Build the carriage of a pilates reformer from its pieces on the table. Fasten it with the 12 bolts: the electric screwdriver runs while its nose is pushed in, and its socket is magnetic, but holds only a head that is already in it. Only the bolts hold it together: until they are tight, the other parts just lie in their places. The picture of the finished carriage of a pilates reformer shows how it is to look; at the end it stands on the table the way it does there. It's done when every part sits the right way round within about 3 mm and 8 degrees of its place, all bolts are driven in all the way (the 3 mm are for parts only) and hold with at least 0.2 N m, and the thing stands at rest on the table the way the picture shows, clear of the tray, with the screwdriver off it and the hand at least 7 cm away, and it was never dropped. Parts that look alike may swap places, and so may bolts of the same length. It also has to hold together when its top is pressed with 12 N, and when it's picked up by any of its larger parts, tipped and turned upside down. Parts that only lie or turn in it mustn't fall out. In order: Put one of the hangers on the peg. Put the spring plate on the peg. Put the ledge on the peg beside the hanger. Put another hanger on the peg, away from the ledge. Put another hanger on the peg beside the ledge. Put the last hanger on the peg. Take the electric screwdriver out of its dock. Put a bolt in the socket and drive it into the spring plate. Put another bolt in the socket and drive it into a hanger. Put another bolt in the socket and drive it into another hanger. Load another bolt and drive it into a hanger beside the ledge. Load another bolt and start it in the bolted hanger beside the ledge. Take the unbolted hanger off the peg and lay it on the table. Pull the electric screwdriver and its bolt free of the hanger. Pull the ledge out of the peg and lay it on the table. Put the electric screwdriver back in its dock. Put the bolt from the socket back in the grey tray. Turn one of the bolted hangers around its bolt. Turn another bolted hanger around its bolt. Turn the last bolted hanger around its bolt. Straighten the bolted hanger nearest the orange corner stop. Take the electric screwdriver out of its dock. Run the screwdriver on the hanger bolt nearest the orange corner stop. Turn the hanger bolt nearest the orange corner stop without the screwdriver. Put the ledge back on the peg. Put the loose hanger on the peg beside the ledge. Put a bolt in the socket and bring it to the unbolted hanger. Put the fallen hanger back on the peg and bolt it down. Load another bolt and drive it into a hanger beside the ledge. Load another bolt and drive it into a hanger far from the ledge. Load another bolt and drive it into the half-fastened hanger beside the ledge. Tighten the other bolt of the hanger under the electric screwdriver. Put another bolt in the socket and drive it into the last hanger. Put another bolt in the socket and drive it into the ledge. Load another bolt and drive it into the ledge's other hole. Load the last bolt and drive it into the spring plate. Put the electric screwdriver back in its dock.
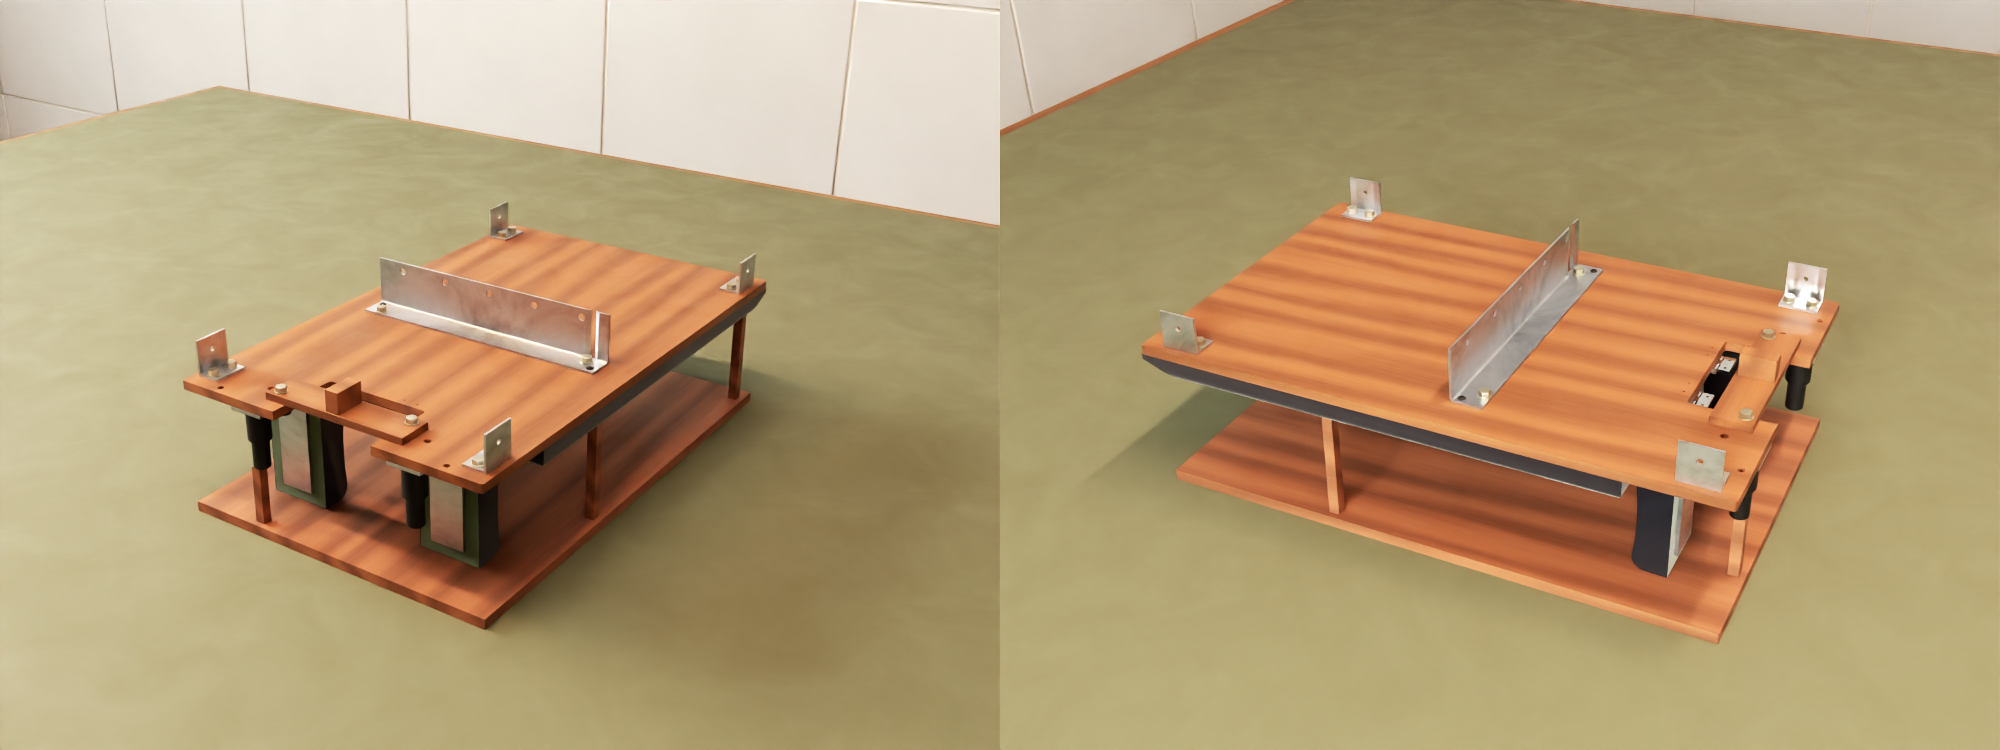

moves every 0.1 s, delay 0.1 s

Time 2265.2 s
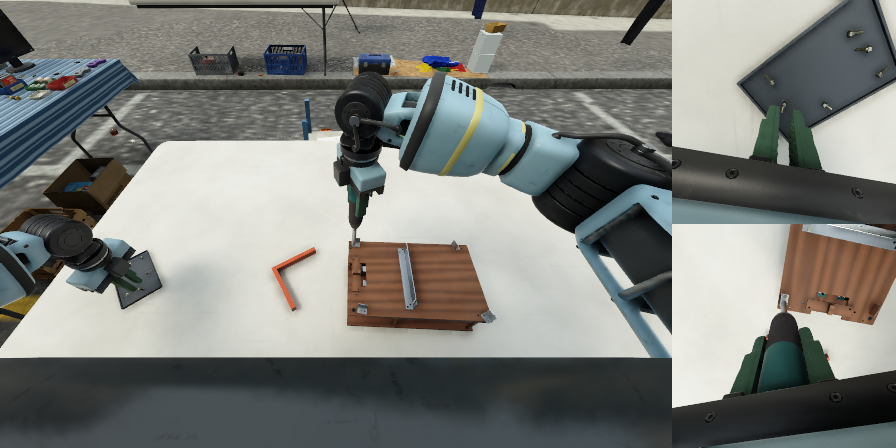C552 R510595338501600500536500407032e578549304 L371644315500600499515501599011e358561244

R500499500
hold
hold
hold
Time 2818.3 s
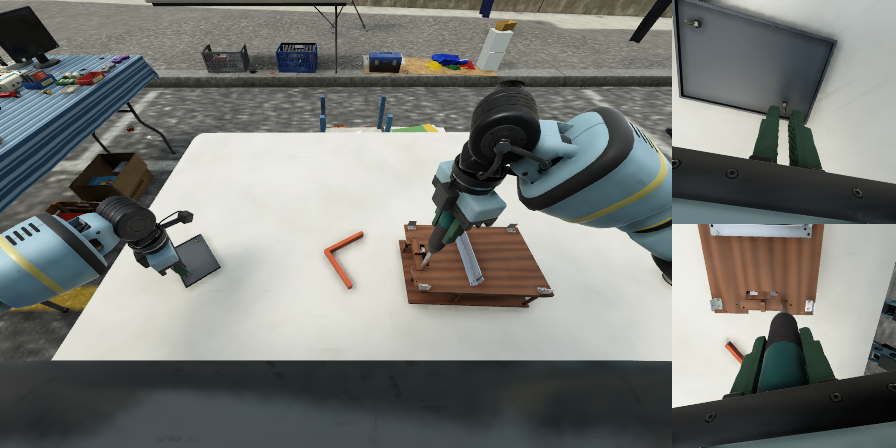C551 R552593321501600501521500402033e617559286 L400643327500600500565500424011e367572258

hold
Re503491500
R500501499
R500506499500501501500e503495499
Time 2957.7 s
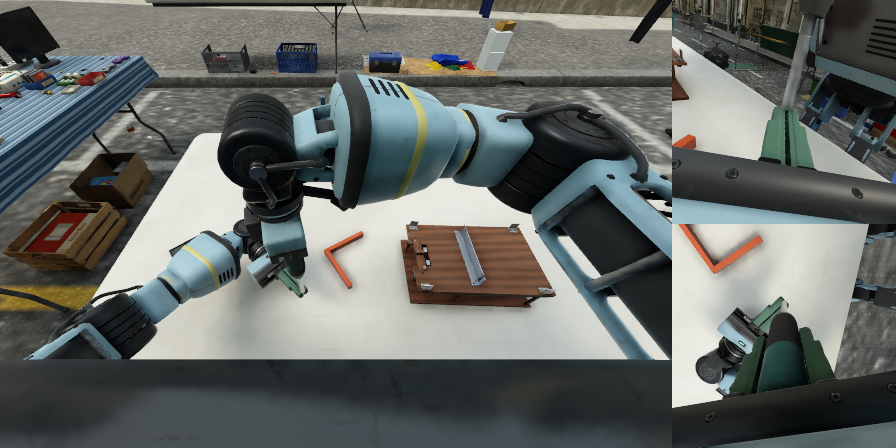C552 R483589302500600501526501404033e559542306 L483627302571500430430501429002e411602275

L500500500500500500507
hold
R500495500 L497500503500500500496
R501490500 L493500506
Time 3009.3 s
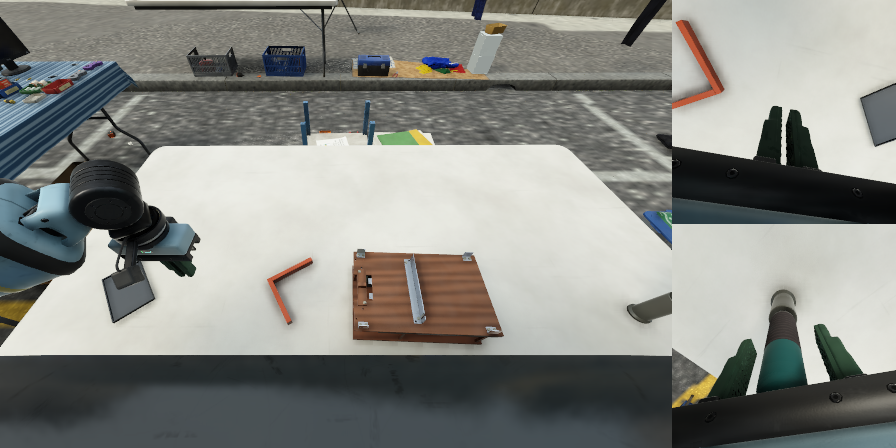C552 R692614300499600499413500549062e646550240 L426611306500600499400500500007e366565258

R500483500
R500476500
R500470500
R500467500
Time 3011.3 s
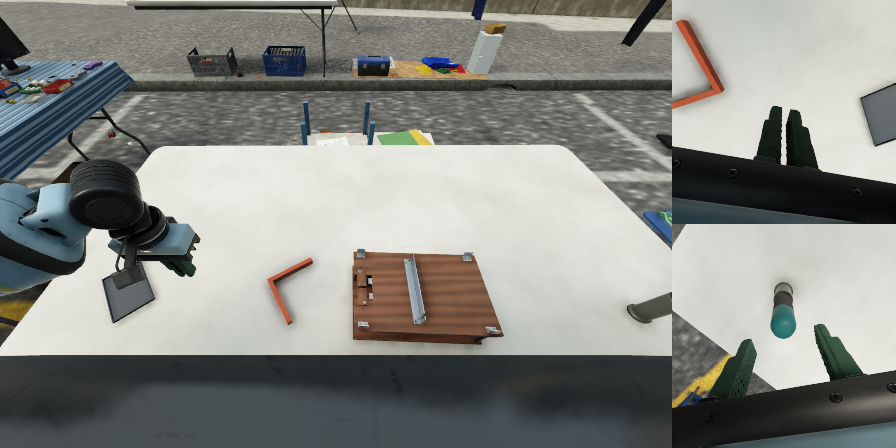C552 R692589300500600499413500549062e646545240 L426611306500600499400500500007e366565258

done
